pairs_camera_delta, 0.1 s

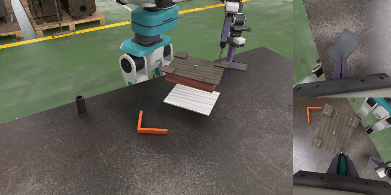R 356 -277 1185, -4 80 60, 22 -57 79, 27. L 512 -226 1592, -1 81 58, 44 53 -73, 2. Base. Camera 802, 0 -81 -59

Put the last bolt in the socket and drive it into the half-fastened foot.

R: position x=+0 y=+0 z=+0 rotation rx=+0.1 ry=+0.1 rz=-0.1 grip=-27 | L: position x=-11 y=-4 z=-17 rotation rx=-3.8 ry=+6.0 rz=+7.8 grip=-2 | base forward=+0 left=+0 turn_left=+0.0
